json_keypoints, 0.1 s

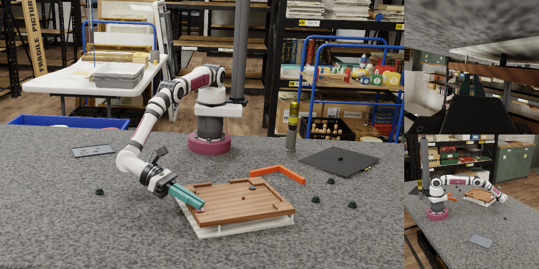R 587 -11 64, 41 87 -29, -91 42 -2, 6. Camera 1596 27 608, -94 -3 -33, -5 100 4
{"arm": {"points": [537.8, -115.1, 98.2, 598.5, -16.7, 63.8, 574.9, -5.7, 63.3]}}

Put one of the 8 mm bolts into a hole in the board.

{"arm": {"points": [537.7, -115.1, 96.7, 595.9, -15.5, 62.1, 577.5, -6.9, 61.7]}}
